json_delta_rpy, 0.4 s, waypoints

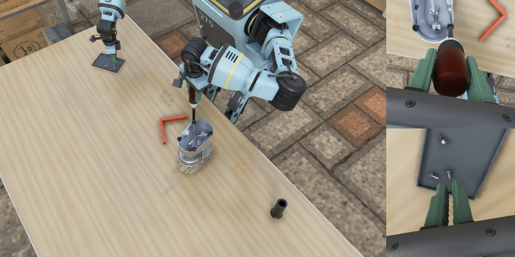R 430 -388 45, -1 0 -100, -48 -87 0, 7. L 398 254 363, 0 0 -100, -1 -100 0, 37. Base. Camera 878 887 1327, -33 -44 -83, -80 60 0

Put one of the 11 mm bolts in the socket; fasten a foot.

{"right": {"position": {"x": -0.1, "y": 0.0, "z": 0.0}, "grip": 0.08}, "left": {"position": {"x": -1.4, "y": 0.1, "z": -5.9}, "grip": 0.24}, "base": {"forward": 0.0, "left": 0.1, "turn_left": 0.0}}
